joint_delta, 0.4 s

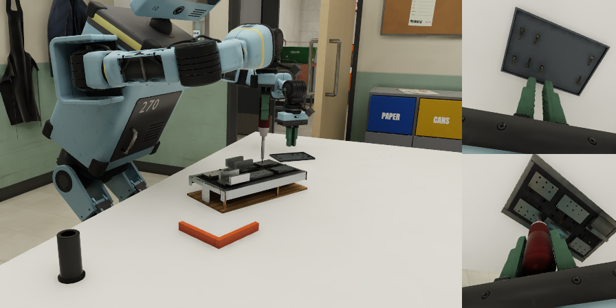R joints 124 11 -81 93 -85 99 64, 466 13 220, -1 0 -100, 33 -94 0, 34. L joints 88 74 -68 109 -100 85 -6, 447 414 49, 0 -1 -100, -65 -76 1, 12. Torso joints 373. Base. Camera 851 -1163 422, -37 89 -25, 92 39 2

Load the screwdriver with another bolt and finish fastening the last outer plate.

R501500501500501501500467 L487496493496485487487500 B500500500
